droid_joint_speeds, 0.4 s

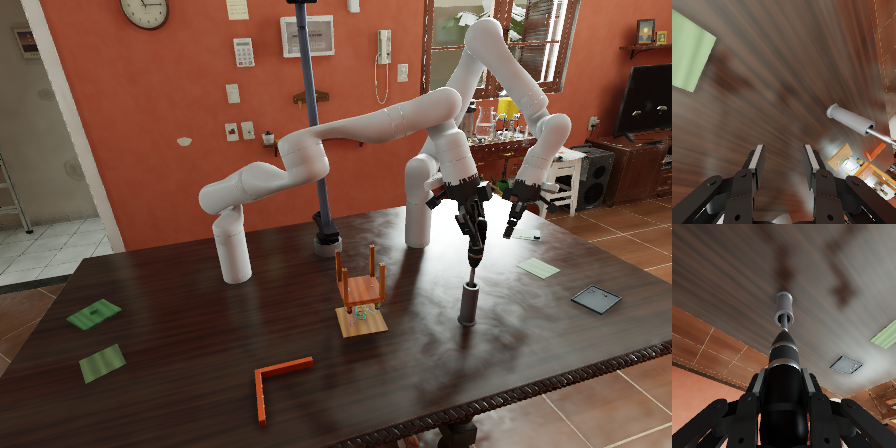R joints 34 66 -88 49 86 88 137, 494 251 256, 28 24 -93, -65 76 0, 36. L joints -39 22 11 118 -33 59 27, 358 464 163, 17 -42 -89, 67 -62 42, 42. Camera 1140 -254 665, -87 22 -43, 27 96 -5

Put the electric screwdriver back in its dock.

[-0.07, 0.12, 0.04, 0.20, 0.06, -0.14, -0.13, 1.00, -0.06, 0.09, 0.39, -0.08, 0.17, -0.05, -0.69, 0.51]
